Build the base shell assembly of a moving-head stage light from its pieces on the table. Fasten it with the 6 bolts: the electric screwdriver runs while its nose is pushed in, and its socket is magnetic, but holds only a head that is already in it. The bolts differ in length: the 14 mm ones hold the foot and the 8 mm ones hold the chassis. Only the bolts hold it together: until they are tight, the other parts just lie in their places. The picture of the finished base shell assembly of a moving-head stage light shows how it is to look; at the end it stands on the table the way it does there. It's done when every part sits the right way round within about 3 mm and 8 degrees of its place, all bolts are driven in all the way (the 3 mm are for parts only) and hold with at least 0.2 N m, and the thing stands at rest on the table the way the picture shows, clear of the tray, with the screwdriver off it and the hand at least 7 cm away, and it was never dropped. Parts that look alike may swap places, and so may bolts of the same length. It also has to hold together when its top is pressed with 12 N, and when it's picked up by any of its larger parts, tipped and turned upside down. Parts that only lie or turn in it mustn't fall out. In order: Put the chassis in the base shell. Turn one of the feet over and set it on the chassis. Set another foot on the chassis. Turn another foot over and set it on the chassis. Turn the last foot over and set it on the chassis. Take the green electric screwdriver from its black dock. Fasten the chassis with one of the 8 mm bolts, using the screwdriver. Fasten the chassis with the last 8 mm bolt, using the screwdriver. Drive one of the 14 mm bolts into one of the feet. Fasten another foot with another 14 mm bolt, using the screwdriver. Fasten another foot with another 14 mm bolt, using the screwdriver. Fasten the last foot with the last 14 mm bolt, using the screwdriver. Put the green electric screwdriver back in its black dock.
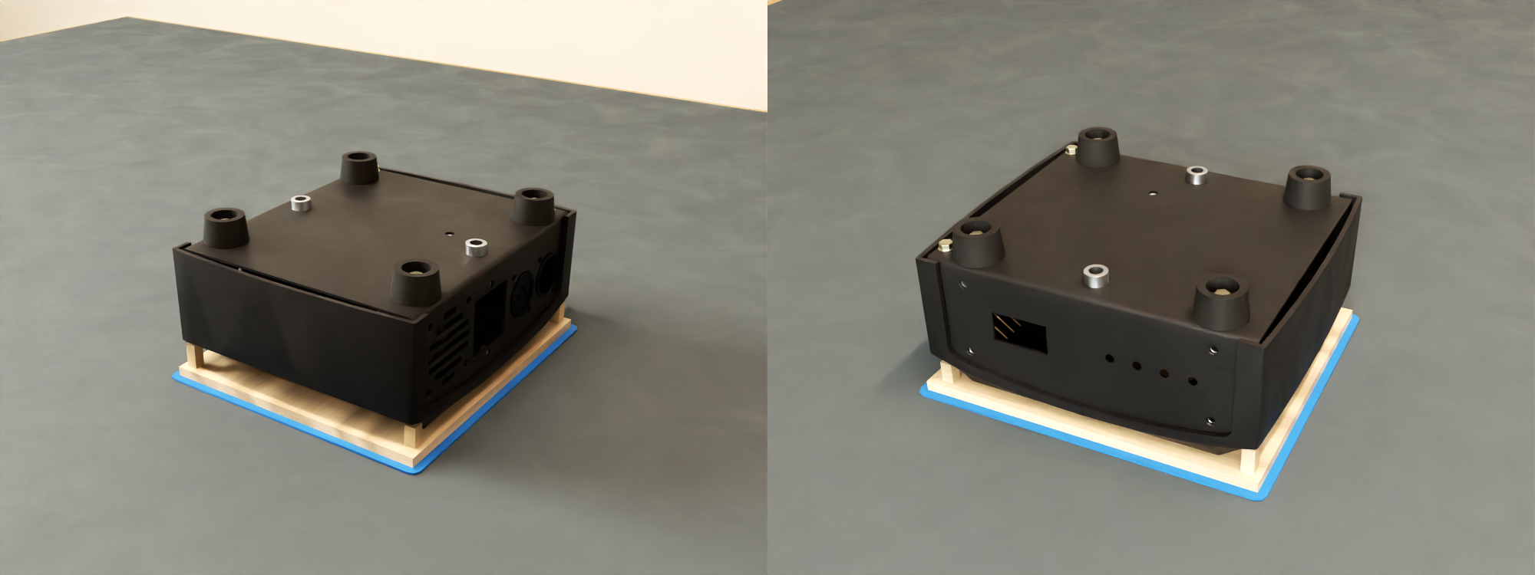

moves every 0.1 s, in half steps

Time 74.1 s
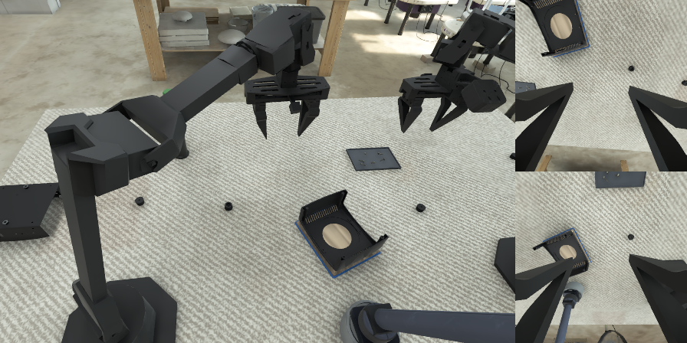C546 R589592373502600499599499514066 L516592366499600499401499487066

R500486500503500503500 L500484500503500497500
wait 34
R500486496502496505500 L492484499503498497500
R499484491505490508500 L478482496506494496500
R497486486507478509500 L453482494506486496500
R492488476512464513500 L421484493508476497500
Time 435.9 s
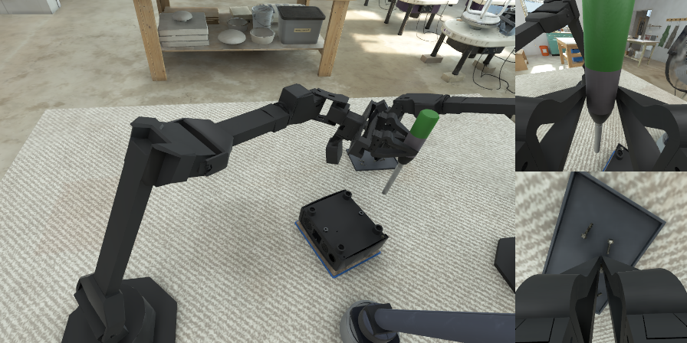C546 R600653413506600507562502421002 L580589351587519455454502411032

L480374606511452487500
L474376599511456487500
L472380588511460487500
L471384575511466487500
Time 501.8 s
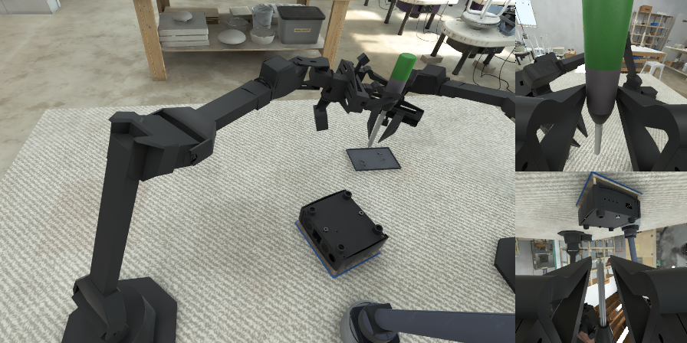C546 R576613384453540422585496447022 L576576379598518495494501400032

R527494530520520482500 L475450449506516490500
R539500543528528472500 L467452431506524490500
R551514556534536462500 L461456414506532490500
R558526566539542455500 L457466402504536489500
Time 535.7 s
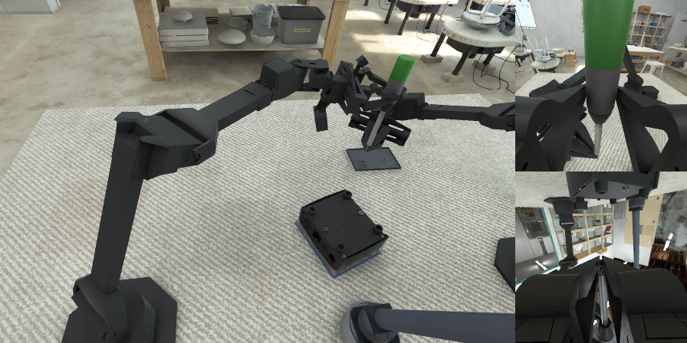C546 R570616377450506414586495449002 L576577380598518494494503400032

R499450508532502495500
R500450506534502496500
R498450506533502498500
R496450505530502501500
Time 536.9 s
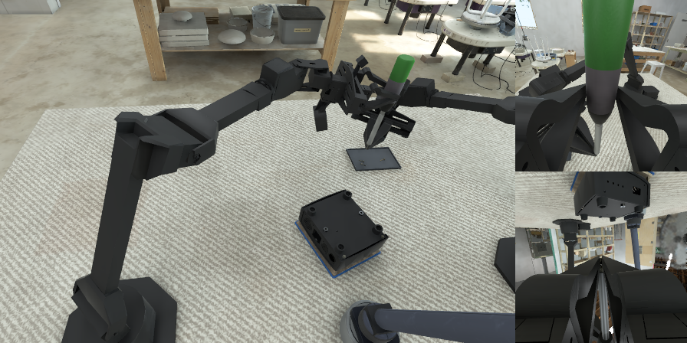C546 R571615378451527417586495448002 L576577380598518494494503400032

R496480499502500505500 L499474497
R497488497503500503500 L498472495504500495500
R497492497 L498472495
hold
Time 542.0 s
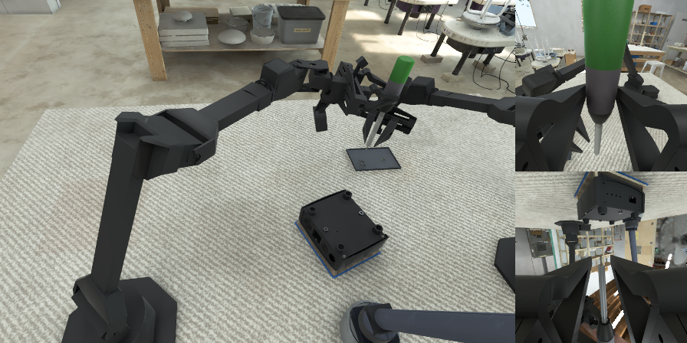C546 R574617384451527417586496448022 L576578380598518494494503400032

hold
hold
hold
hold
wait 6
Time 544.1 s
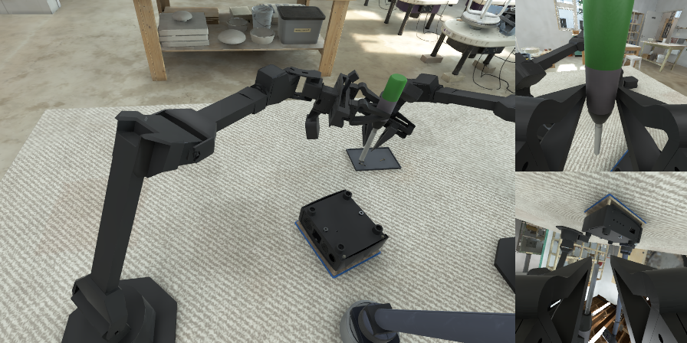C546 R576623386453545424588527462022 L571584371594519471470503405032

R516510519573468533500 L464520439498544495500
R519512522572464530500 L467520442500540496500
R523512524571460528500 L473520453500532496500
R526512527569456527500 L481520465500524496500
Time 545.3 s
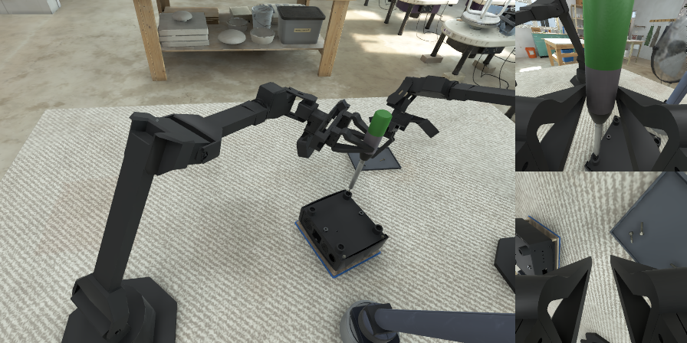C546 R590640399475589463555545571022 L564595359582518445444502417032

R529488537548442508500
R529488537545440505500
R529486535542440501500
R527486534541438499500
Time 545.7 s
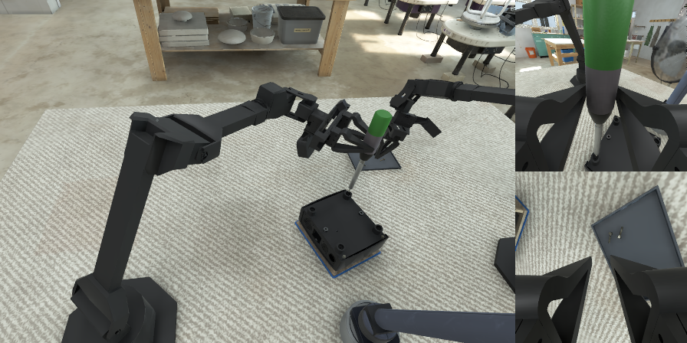C546 R596644405484596479521524595022 L564595359582518445444502417032

R527486534539436498500
R525484535539434498500
R526482534536436497500
R520480531534442496500
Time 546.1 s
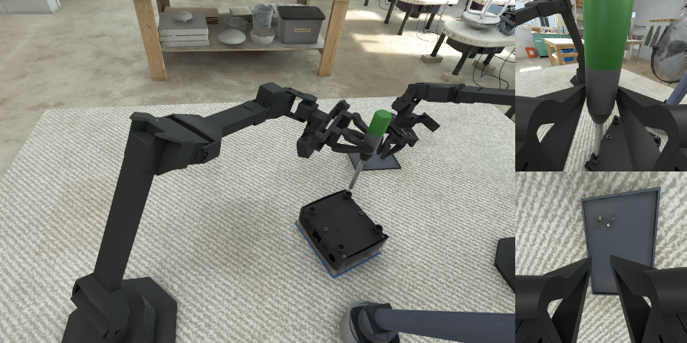C546 R602647410493599492484507599022 L564595359582518445444502417032

R515478527529452496500
R507476522525464497500
R501472515518476498500
R498470510
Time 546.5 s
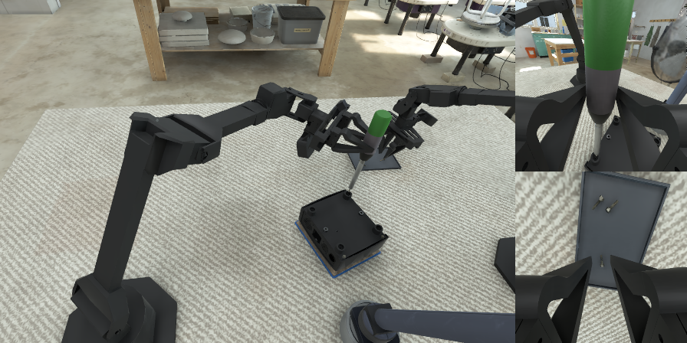C546 R605648413498600501462498593022 L564595359582518445444502417032

hold
hold
R493468506
hold
hold
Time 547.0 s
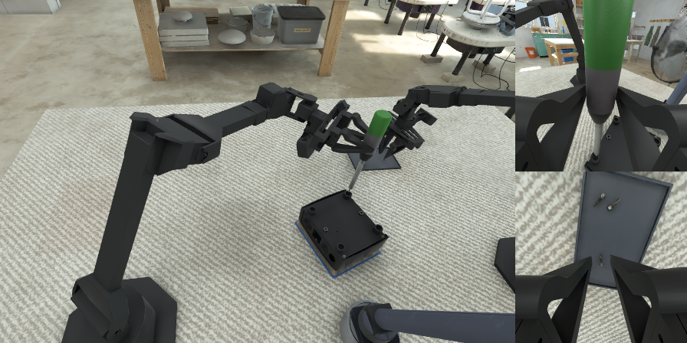C546 R605648413499600502460498592022 L564595359582518445444502417032

hold
hold
hold
hold
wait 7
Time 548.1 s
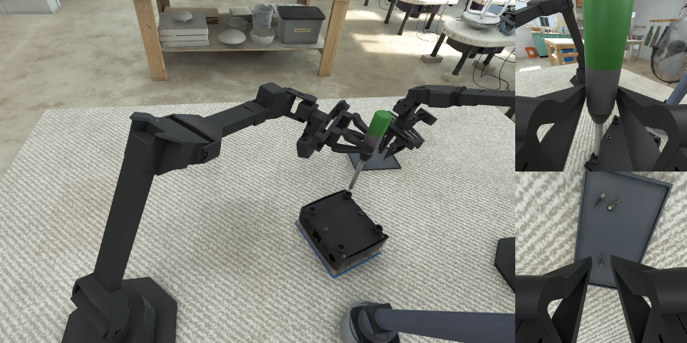C546 R605648413498600502460498592022 L564596359582518445444501417032

hold
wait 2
L500484496
L501486496
L499492497
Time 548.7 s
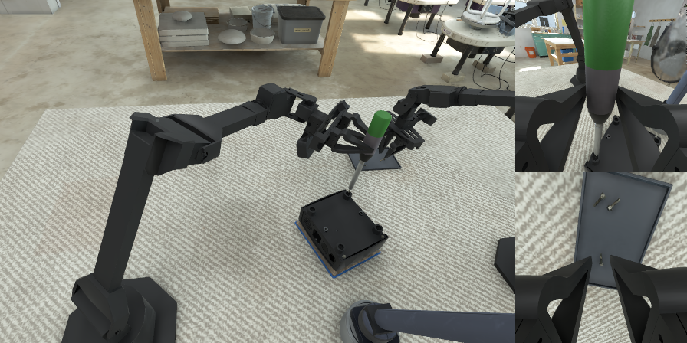C546 R605648413498600502460498592022 L564596359582518445444502417032

L498496499
L498498499500502494500
L498498499
L498494499
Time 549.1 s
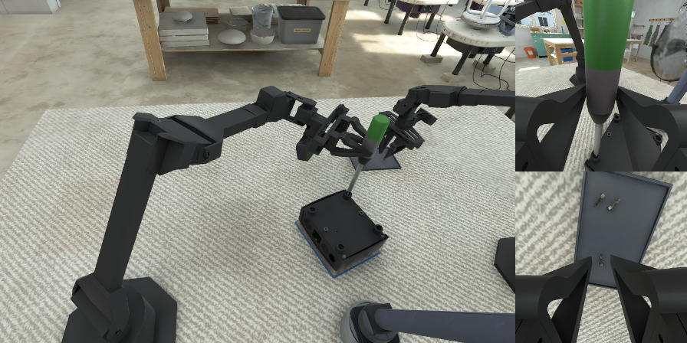C546 R605648413498600502460497592022 L564598359581517445443502418032

hold
L502480501
L506474502502498494500
L505474504
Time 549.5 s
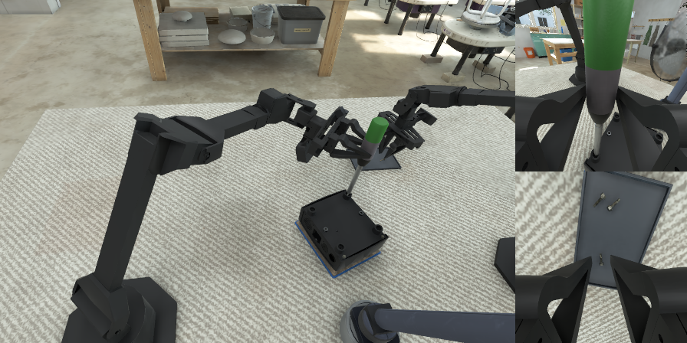C546 R605648413498600502460497592022 L564599359581517444443502418032

L502472505503500493500
L497464501505500491500
L493452497
L494448493506500490500
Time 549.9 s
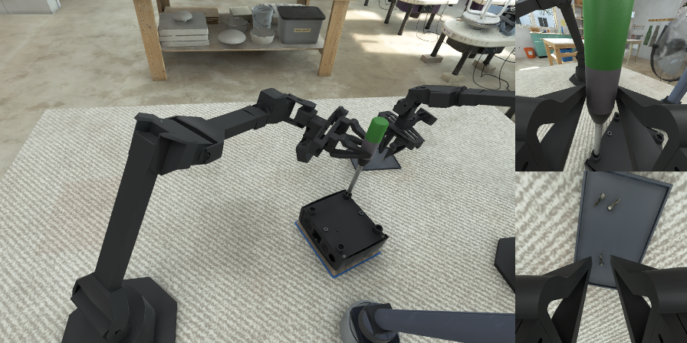C546 R605648413498600502460497592022 L564599359581517444443502418032

L497448490
L500460494505500491500
L505472498505500493500
L506478502502500494500
L502478505
L499474504504500495500
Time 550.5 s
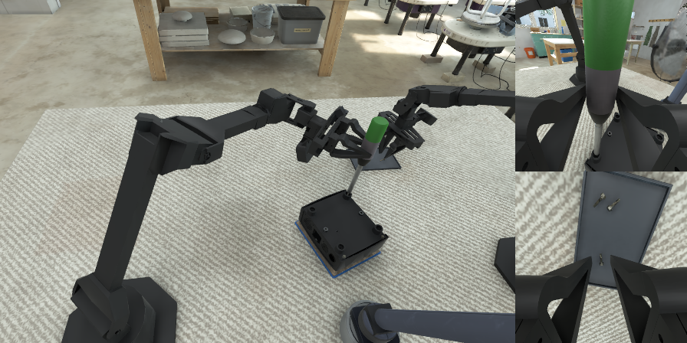C546 R605648413498600502460497592022 L564599359582517445444502418032

L495466496505500493500
L493464495
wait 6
L496454494507500492500
L498442493510500491500
L501448496507500492500
L504464500504500495500
L506474500
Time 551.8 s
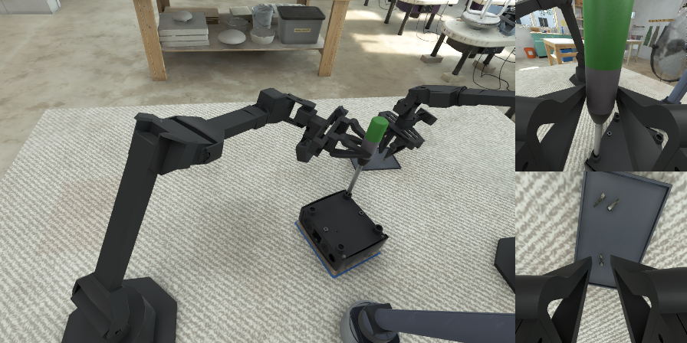C546 R605648413498600502460497592022 L564599359581517445443502418032

L504480500502500494500
L501476498
L497464497505500493500
L494454493505500491500
L495448492
L497454490
L501464492
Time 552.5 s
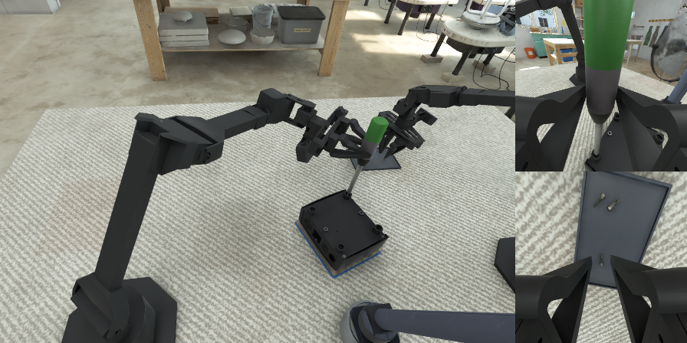C546 R605648413498600502460497592022 L564599359581517445443502418032

L504470495505500493500
L506474500
L504478501504500495500
L501478503
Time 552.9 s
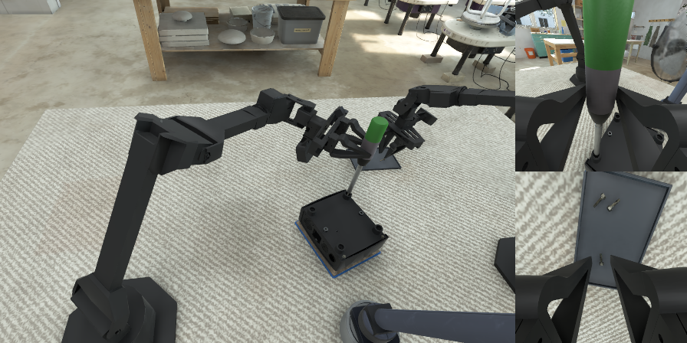C546 R605648413498600502460497592022 L564599359582517445444502418032

L498470499
L496456494505500493500
L498464495
L501482496501500496500
L503488497
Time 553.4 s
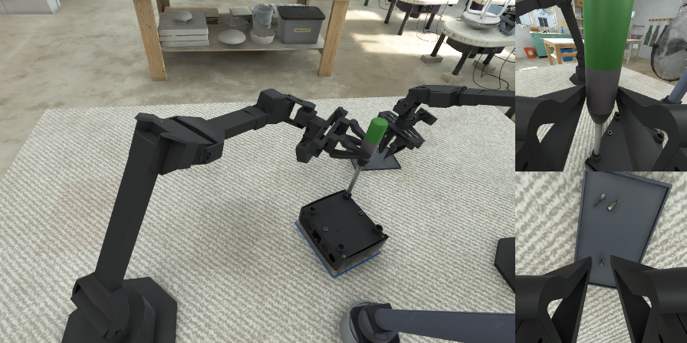C546 R605648413498600502460497592022 L564600359581517445443502418032

hold
hold
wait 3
L501480496
L498468493503500493500
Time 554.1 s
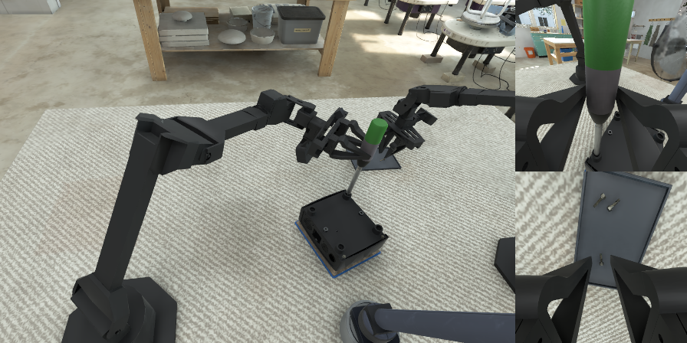C546 R605648413498600502460497592022 L565600359581517445443502418032

L497464490
L500476494502500494500
L501486496500500496500
L503490497
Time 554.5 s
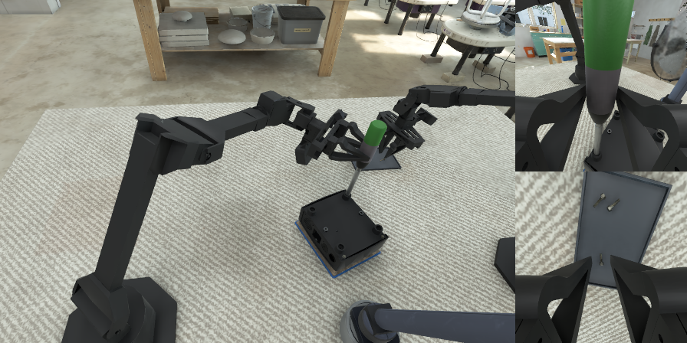C546 R605648413498600502460497592022 L564601359581517444443502418032

L503492497
hold
L501494496501500498500
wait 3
L501492496
hold
L497480497503500497500
L493464495
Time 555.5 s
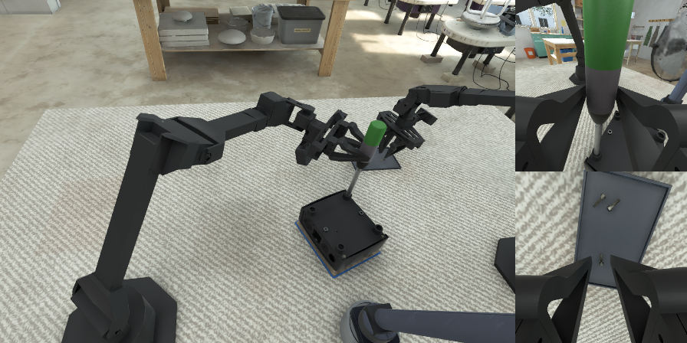C546 R605648413498600502460497592022 L564601359581517444443502418032

L493458491506500496500
L497456486
L502464488504500495500
L507476494
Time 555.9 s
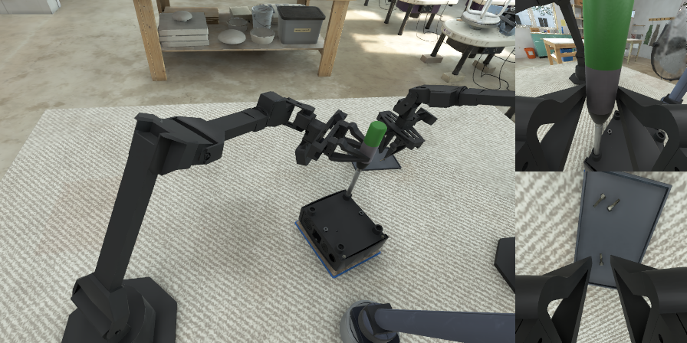C546 R605648413498600502460497592022 L564601359581517445443503418032

L508480501
L507480505
L503482508
L499482508
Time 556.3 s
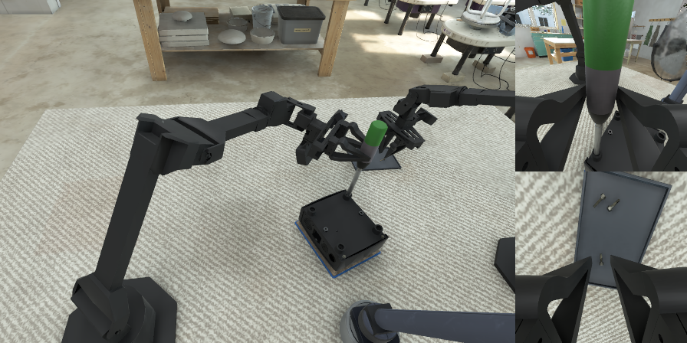C546 R605648413498600502460497592022 L565601359581517445443502418032

L494474504
L490460498507500494500
L491456495
L493456491
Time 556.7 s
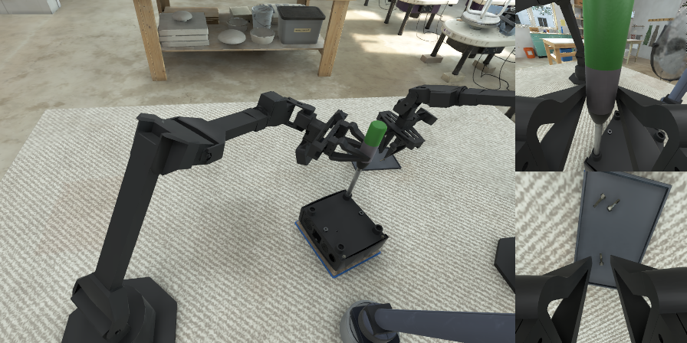C546 R605648413498600502460497592022 L564601359581517444443502418032

L495454490505500493500
L497454490505500493500
L502464494
L506476500501500496500
L505480504501498496500
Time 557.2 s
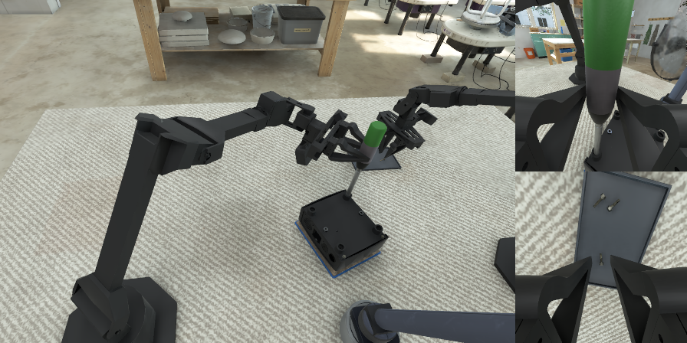C546 R605648413498600502460497592022 L564601359581517444443503418032

L503482508
L502478507
L498474506
L496466500504500495500
L495458496505500493500
L494454493
hold
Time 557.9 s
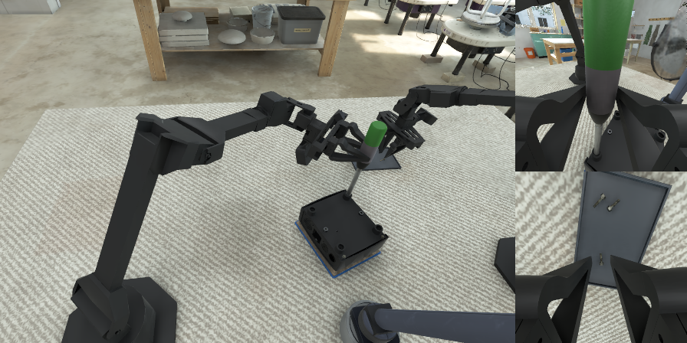C546 R605648413498600502460497592022 L564601359581517444443503418032

hold
hold
L496454494
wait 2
L495464496504500495500
L497482497501500496500
L498498499500500500500
L497510501499500502500
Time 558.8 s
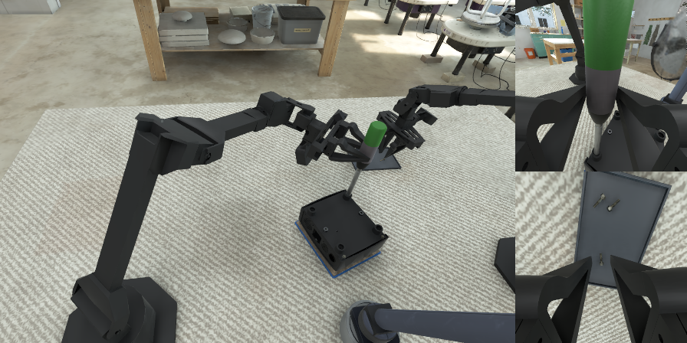C546 R605648413498600502460497592022 L564601359581517444443503418032

L497520501499500504500
L497530503498500506500
L497532503497500507500
L497532503
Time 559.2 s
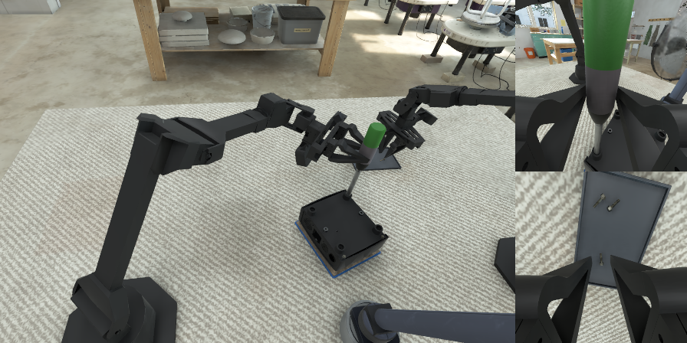C546 R605648413498600502460497592022 L564602359581517444443502418032

L495532502
L496534500499500508500
hold
hold
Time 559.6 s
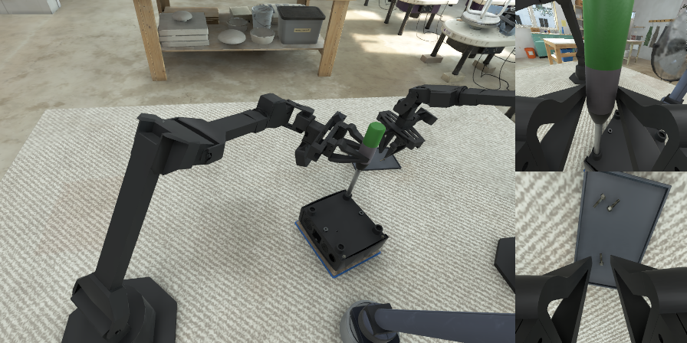C546 R605648413498600502460497592022 L564603359582516445444502417032

hold
hold
hold
hold
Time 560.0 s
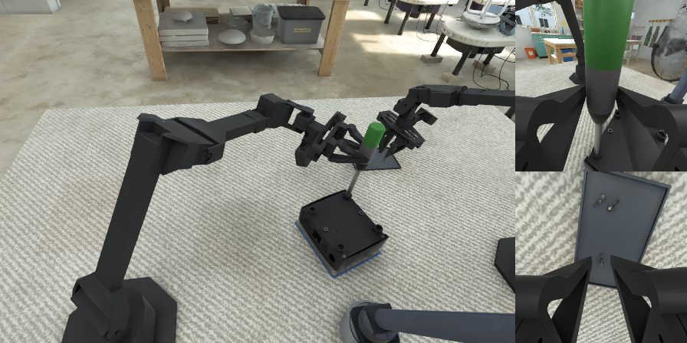C546 R605648413498600502460497592022 L564603359582516445444502417032

hold
L496534500
hold
hold
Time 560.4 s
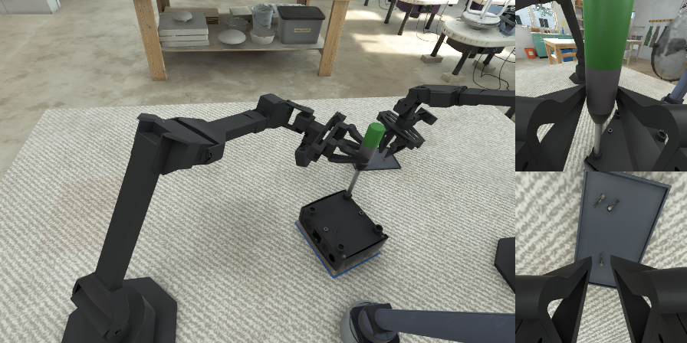C546 R605648413498600502460497592022 L564603359582516445444502417032

hold
hold
hold
L497534501
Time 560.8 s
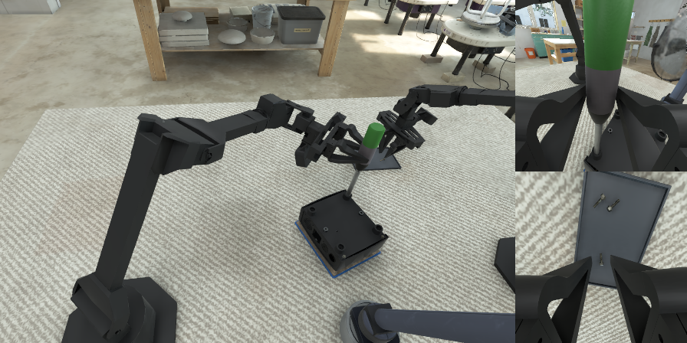C546 R605648413498600502460497592022 L564603359582516445444502417032

hold
hold
hold
hold
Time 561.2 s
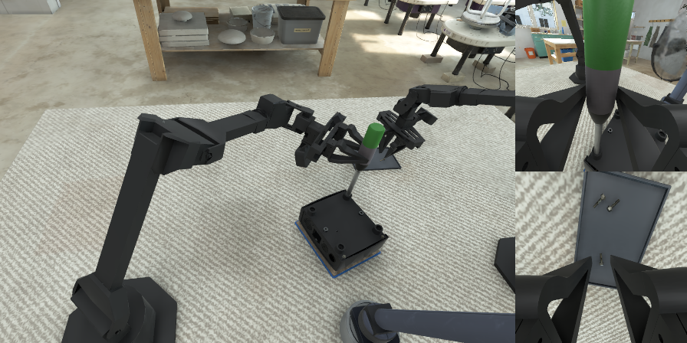C546 R605648413498600502460497592022 L564603359582516445444502417032

hold
hold
hold
L498530499
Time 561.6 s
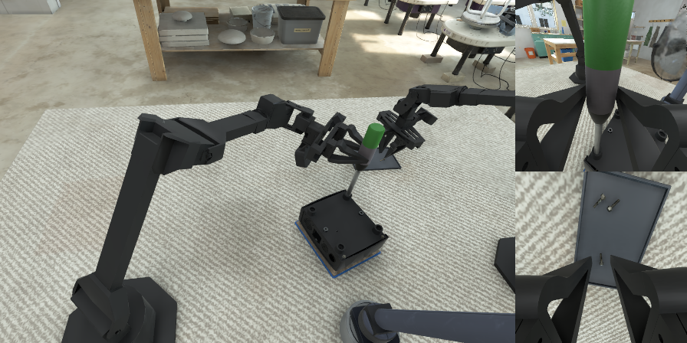C546 R605647413498600502460497592022 L564603359582516445444502417032

L500524500502502507500
L501522498
L501524498
L501526498
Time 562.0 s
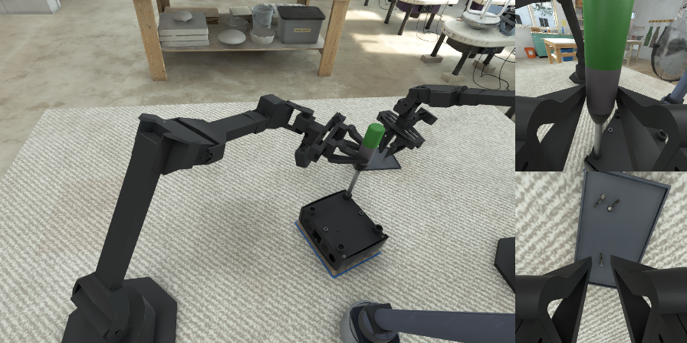C546 R605647413498600502460497592022 L564603359582516445444502417032

L501528498
hold
L500528496
hold
